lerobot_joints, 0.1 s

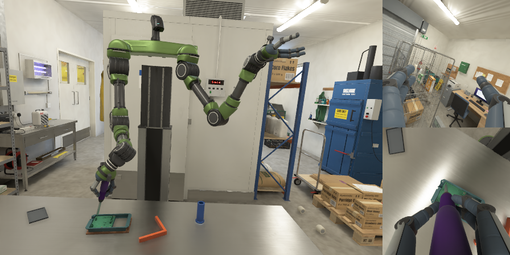R joints -21 17 67 -47 -84 -109, 540 -155 933, -17 -23 -96, -64 77 -7, 18, tips 0 -18 145, 12 18 146, -12 17 146. L joints 46 39 115 45 -50 74, 577 674 1658, 59 77 23, 73 -64 25, 118, tips 0 68 145, 12 -67 146, -12 -67 147. Torso joints 823. Base. Camera 1471 210 1433, -98 4 -17, 3 100 6
{"right_j1.pos": -20.7, "right_j2.pos": 16.8, "right_j3.pos": 67.1, "right_j4.pos": -46.9, "right_j5.pos": -84.4, "right_j6.pos": -109.4, "right_grip.pos": 14, "right_thumb_x.pos": 0.0, "right_thumb_y.pos": -18.1, "right_thumb_z.pos": 144.5, "right_index_x.pos": 11.5, "right_index_y.pos": 17.9, "right_index_z.pos": 146.5, "right_middle_x.pos": -11.5, "right_middle_y.pos": 16.6, "right_middle_z.pos": 146.1, "left_j1.pos": 46.4, "left_j2.pos": 39.1, "left_j3.pos": 115.5, "left_j4.pos": 44.9, "left_j5.pos": -50.3, "left_j6.pos": 74.0, "left_grip.pos": 94, "left_thumb_x.pos": 0.0, "left_thumb_y.pos": 68.1, "left_thumb_z.pos": 145.4, "left_index_x.pos": 11.5, "left_index_y.pos": -67.1, "left_index_z.pos": 146.2, "left_middle_x.pos": -11.5, "left_middle_y.pos": -66.9, "left_middle_z.pos": 146.8, "t1.pos": 822.8, "forward.pos": 0.0, "left.pos": 0.0, "turn_left.pos": 0.0}

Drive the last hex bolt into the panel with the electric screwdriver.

{"right_j1.pos": -20.8, "right_j2.pos": 16.4, "right_j3.pos": 66.5, "right_j4.pos": -47.0, "right_j5.pos": -83.7, "right_j6.pos": -108.7, "right_grip.pos": 3, "right_thumb_x.pos": 0.0, "right_thumb_y.pos": 9.8, "right_thumb_z.pos": 130.5, "right_index_x.pos": 11.5, "right_index_y.pos": -5.4, "right_index_z.pos": 137.1, "right_middle_x.pos": -11.5, "right_middle_y.pos": -8.2, "right_middle_z.pos": 134.2, "left_j1.pos": 46.4, "left_j2.pos": 39.1, "left_j3.pos": 115.5, "left_j4.pos": 44.9, "left_j5.pos": -50.3, "left_j6.pos": 74.0, "left_grip.pos": 93, "left_thumb_x.pos": 0.0, "left_thumb_y.pos": 67.9, "left_thumb_z.pos": 145.4, "left_index_x.pos": 11.5, "left_index_y.pos": -66.4, "left_index_z.pos": 146.3, "left_middle_x.pos": -11.5, "left_middle_y.pos": -66.2, "left_middle_z.pos": 146.5, "t1.pos": 822.9, "forward.pos": 0.0, "left.pos": 0.0, "turn_left.pos": 0.0}
